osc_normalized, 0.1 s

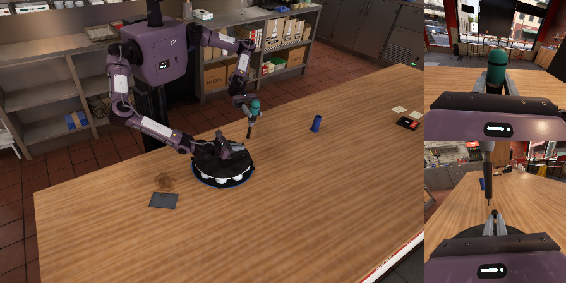R 627 14 114, 40 89 -23, 91 -41 -1, 5. L 656 45 299, 90 -44 -6, -43 -90 6, 36. Base. Camera 1197 -748 928, -55 54 -64, 70 71 0

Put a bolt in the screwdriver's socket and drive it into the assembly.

[-0.017, 0.010, -0.003, 0.000, 0.000, 0.000, 1.00, -0.002, 0.001, -0.044, 0.000, -0.025, 0.000, 0.98, 0.000, 0.000, 0.000]
